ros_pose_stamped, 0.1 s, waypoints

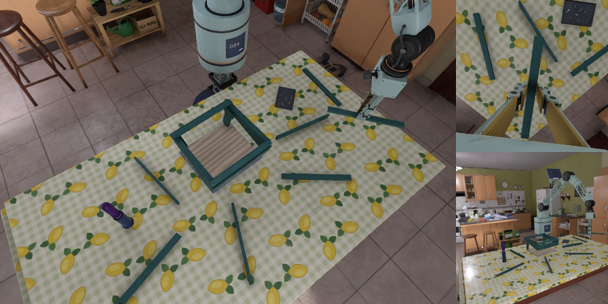R 847 142 215, 0 4 -100, -62 79 3, 25. Base. Camera 1077 -705 1050, -41 28 -87, 57 82 0
pose: {position: {x: 0.8467, y: 0.1421, z: 0.2148}, orientation: {x: -0.326, y: 0.945, z: 0.017, w: 0.006}}
gripper: {position: 0.0248}
base: {forward: 0.0000, left: 0.0000, turn_left: 0.000}

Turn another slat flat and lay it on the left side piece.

pose: {position: {x: 0.7977, y: 0.0607, z: 0.2354}, orientation: {x: -0.398, y: 0.917, z: 0.027, w: -0.012}}
gripper: {position: 0.0000}
base: {forward: 0.0000, left: 0.0003, turn_left: 0.000}
